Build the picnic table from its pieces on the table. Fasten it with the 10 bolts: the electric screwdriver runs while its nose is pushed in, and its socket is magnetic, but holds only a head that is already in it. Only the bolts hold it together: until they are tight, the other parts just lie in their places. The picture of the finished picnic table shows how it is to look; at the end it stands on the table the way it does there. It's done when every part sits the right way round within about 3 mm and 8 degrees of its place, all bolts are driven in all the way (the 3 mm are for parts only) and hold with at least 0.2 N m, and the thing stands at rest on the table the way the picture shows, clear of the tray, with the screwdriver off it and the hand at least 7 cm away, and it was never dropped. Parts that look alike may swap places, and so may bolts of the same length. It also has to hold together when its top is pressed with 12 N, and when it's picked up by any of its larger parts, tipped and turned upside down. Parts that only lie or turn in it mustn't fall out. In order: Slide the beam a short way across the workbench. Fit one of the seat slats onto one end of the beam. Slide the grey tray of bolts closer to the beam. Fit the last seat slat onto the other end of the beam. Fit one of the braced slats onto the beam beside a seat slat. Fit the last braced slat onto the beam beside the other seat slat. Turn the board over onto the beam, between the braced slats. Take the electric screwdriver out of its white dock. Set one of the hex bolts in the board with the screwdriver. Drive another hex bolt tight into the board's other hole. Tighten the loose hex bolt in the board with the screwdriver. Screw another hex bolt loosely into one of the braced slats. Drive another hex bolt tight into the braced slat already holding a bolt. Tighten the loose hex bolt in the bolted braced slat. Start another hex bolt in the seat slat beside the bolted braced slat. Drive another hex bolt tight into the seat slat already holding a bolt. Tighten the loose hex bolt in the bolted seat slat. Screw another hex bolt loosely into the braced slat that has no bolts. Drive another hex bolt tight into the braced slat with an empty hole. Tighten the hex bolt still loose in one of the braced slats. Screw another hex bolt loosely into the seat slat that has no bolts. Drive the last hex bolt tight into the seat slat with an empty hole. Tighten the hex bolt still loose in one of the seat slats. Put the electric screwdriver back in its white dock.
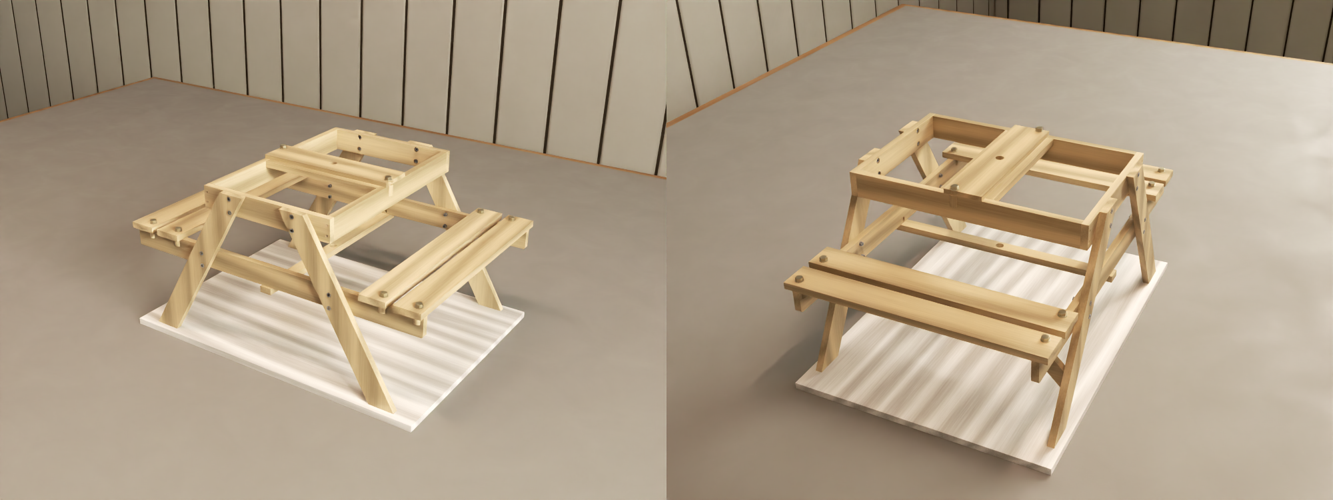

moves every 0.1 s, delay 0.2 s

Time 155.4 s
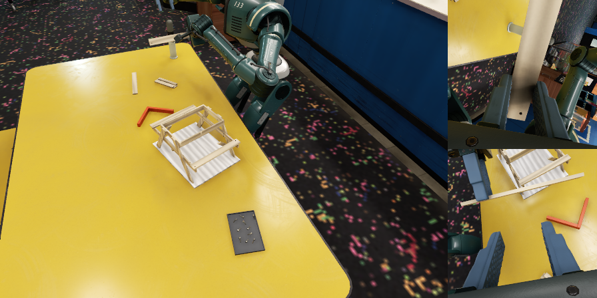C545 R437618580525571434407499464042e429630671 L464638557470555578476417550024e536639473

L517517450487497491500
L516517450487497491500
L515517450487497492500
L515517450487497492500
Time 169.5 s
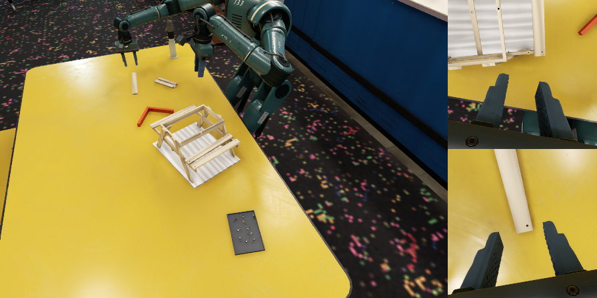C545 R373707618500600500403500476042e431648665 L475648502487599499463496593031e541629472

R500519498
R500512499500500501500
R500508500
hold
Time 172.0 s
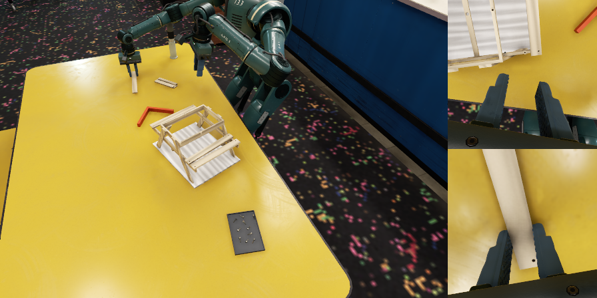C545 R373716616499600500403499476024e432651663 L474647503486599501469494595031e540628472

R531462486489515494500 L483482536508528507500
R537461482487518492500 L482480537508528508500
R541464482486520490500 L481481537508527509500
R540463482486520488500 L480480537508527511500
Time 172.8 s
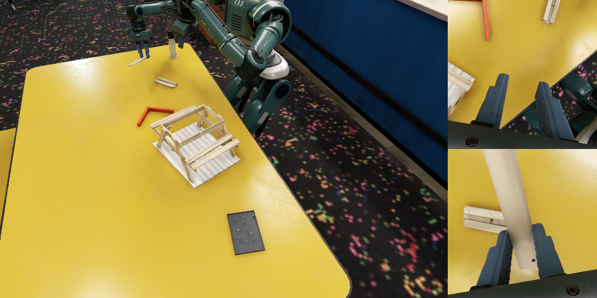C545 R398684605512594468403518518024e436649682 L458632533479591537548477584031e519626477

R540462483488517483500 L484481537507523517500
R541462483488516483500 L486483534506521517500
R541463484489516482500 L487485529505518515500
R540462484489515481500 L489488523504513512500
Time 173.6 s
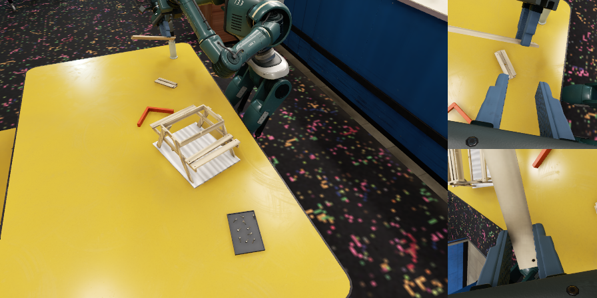C545 R433652591527567431443569545024e441649692 L445618559474573564592499539031e500630487

R532470487492508483500
R526476489494506486500
R518483492496505489500e499498499
R511489495497503493500
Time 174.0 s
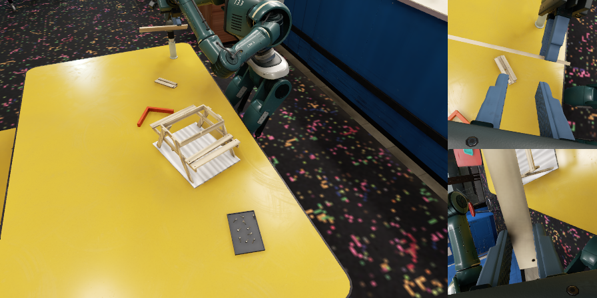C545 R449637585531550419472586542024e441649692 L445618560474571565593501537031e499630487

R505496498498501497500
R501499499
hold
hold
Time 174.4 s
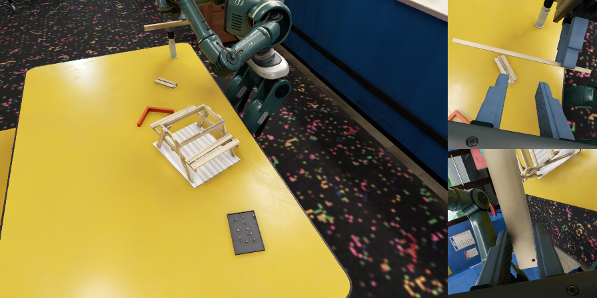C545 R454632583533542415484591539024e441649692 L445618560474571565593501537031e500630487

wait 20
B500502500
B500506500
B500510500
B500515500
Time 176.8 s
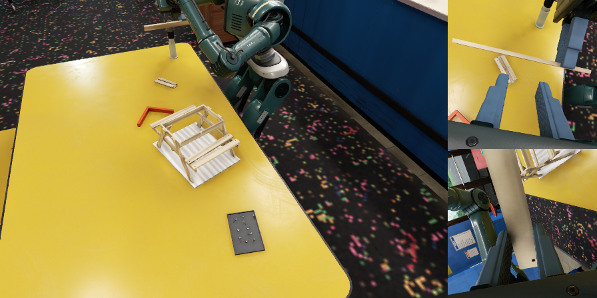C545 R454632582533542415484591539024e441649691 L445618560474571565593500537031e500630487

B500519500
B500523500
B500526500
B500529500
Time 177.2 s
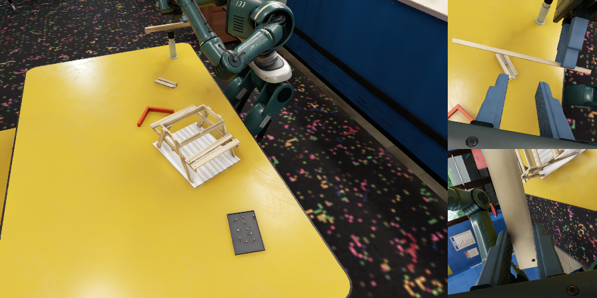C545 R457632576533542415484591539024e444649683 L447618553474571565593500537031e503630479

B500532500
B500535500
B500536500
B500537500
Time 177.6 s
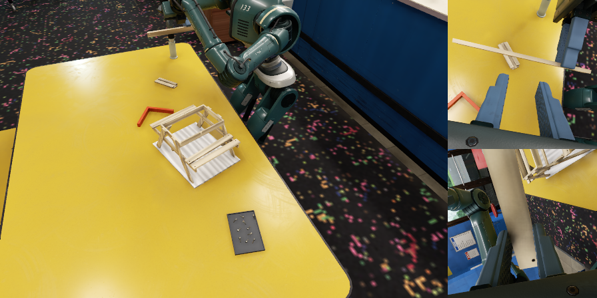C545 R461632565533542415484591539024e447649674 L451618543474571565593500537031e506630470

B500537500
B501538500
B501537500
B500536500
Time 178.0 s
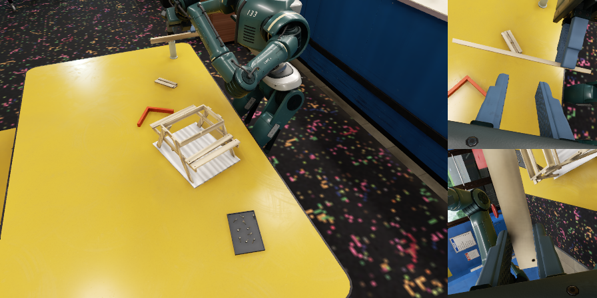C545 R467632548533542415484591539024e455649655 L458618526474571565593500537031e514630451

B500534500
B500532500
B500530500
B500527500
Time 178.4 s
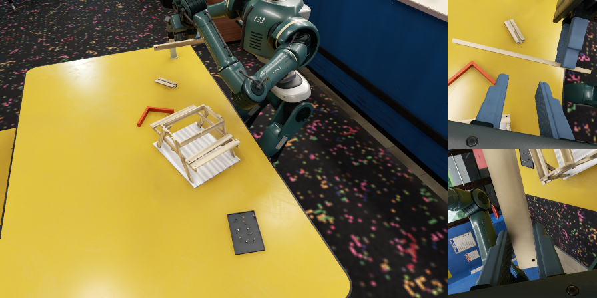C545 R473632534533542415484591539024e460649641 L463618511474571565593501537031e519630437

B500524500
B500520500
B500515499
B500511499
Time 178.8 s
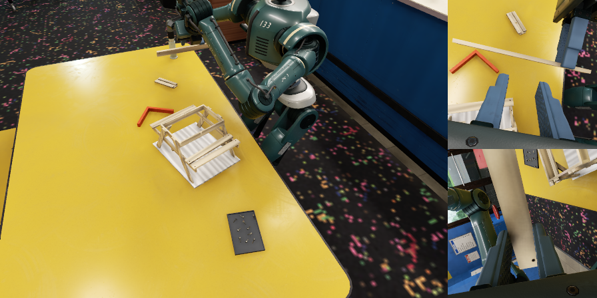C545 R477632524533542416484591539024e463649633 L467618502474571565593500537031e522630429

B500507500
hold
hold
hold
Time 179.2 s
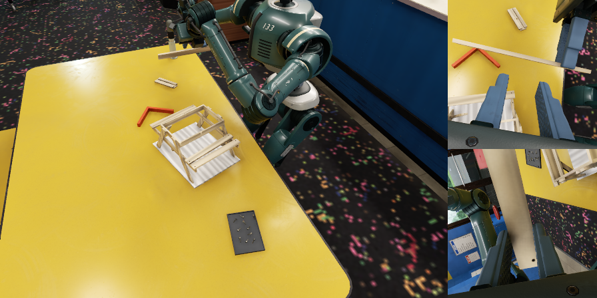C545 R478632519533542415484591539024e465649628 L469618497474571565593500537031e524630424

hold
hold
hold
hold
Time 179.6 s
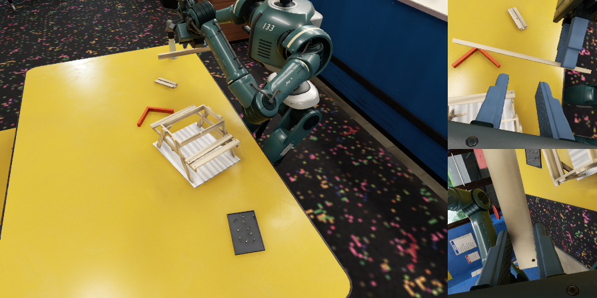C545 R478632519533542415484591539024e465649628 L469618497474571565593500537031e524630424

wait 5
R498507497504500502500 L502503494499497497500
R496517494509499506500 L506508486498492492500
R493528488516498510500 L510512476496486487500
R491538485522497513500 L514515469494481484500
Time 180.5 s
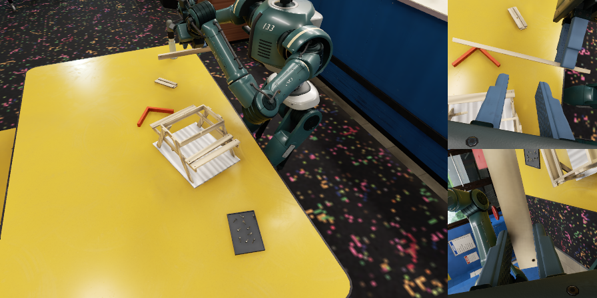C545 R478634519532545416483589541024e464649627 L469618496474572564592499539031e524630424

R488543483525496515500 L516517465494478483500
R487544483525495515500 L517518463494476483500
R487543483526495514500 L517518462493475483500
R487542484526495514500 L517517463493475484500
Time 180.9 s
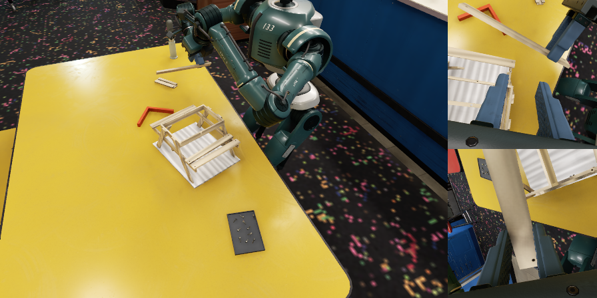C545 R474649513525572435466569563024e457644614 L475624484475582552577484562031e533628418

R487541484526494513500 L517517463493475486500
R487539485526494512500 L519517463492474487500
R488535487523495511500 L519517462492473489500
R490531489518495509500 L518517462492473490500
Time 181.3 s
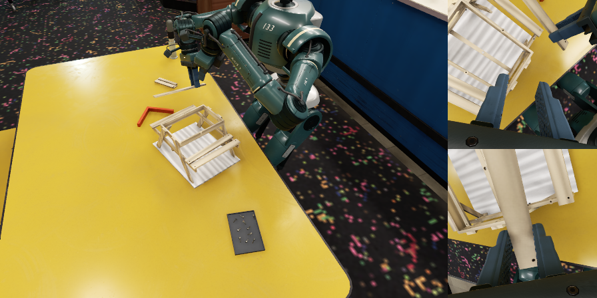C545 R469667505512595470449532580024e453639592 L483632468479591535543476587031e544626413

R493524493512496506500 L518517463492473491500
R497517497506499502500 L517516463492473493500
R499510499502500501500 L515514466492475495500
L513511472493479496500
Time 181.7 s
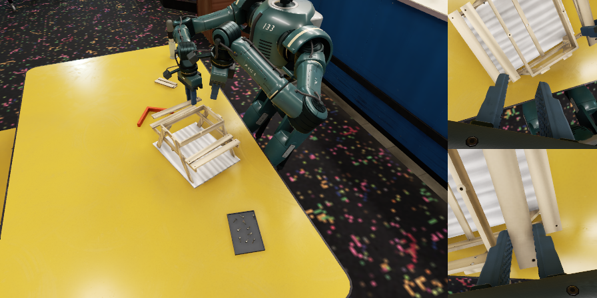C545 R465680500500600498441501580024e455636574 L491639452483597516501484599031e556625410

L510508480495484497500
L507506486496489499500
L504504492497494500500
L502501497
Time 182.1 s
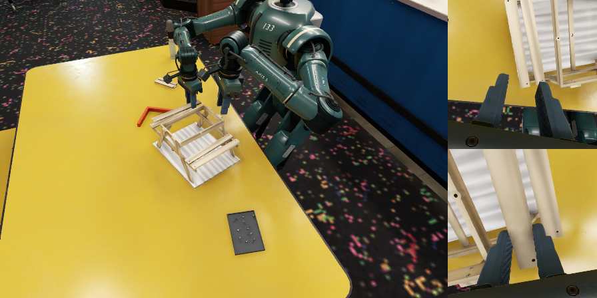C545 R464683500499600500441499580024e455637573 L497644440487599502468494595031e564625408

hold
hold
hold
hold
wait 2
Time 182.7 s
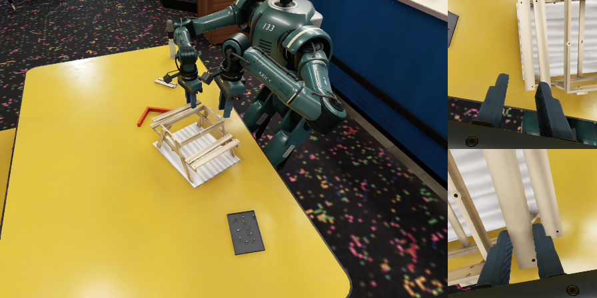C545 R464683500499600500441500580024e455637573 L498645438487599499463496593031e566625408

hold
R500504500
R500514498
R500521498499499500500
R501522498
R500517499
R500512500e501502500
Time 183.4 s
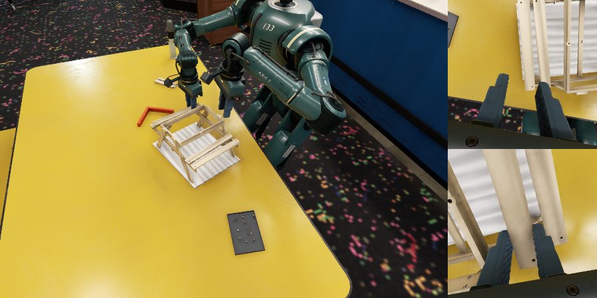C545 R464688499499600500440500580024e456640573 L498645438487599499463496593031e566625408

R500508500
R500506500
R500505500
hold
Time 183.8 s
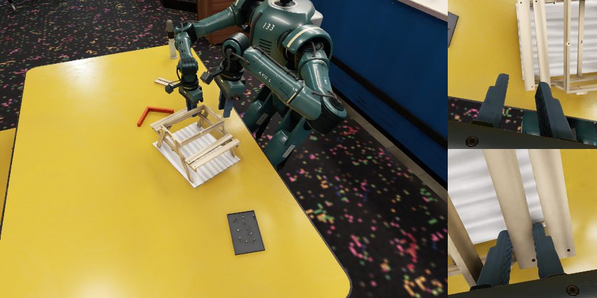C545 R464694499499600499440500580024e456642574 L498645438486599499463496593031e566625408

hold
hold
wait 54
R500502500500500500514
R500502500500500500507
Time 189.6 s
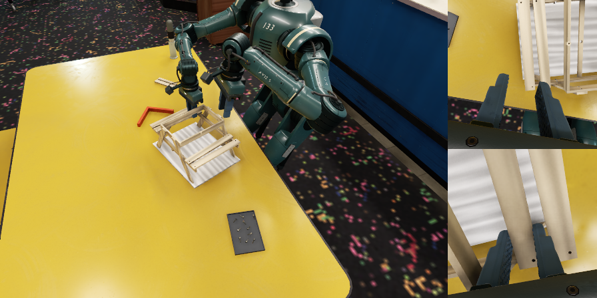C545 R464694499500600500440500580024e456642573 L499645438486599499463496593031e566625408

hold
hold
R500499500
R499492499
R499483500
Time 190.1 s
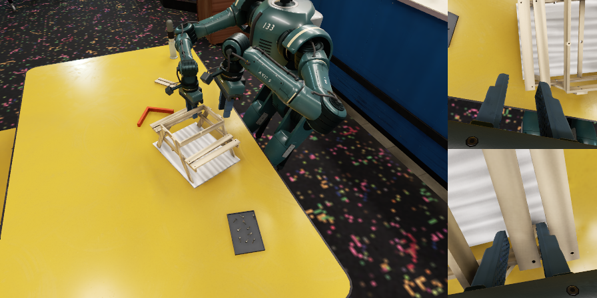C545 R464695499500600500440500580031e456643573 L499645438487599499463496593031e566625408

R499473504500502500500
R497469511500504500540
R491480526500509500540
R486495540500514500540
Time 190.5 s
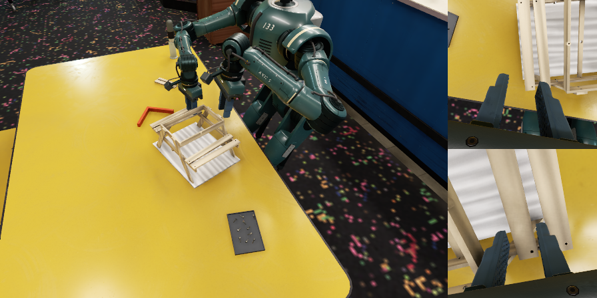C545 R464686500500600499442500581031e455638575 L498645438486599499463496593031e566625408

R483505547500517500540
R482508547500517500534e499502548 L500500500
R482509547500517499500
R481509548501517499500
